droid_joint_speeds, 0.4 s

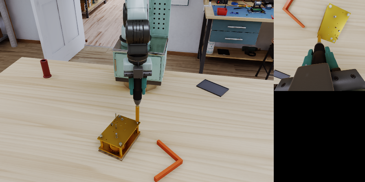R joints -10 27 3 115 -2 38 -1, 418 60 233, -1 0 -100, 25 -97 0, 33. Camera 1126 196 719, -81 -16 -56, -19 98 0

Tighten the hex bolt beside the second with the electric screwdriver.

[0.00, 0.02, 0.00, 0.01, 0.00, -0.03, 0.00, 1.00]
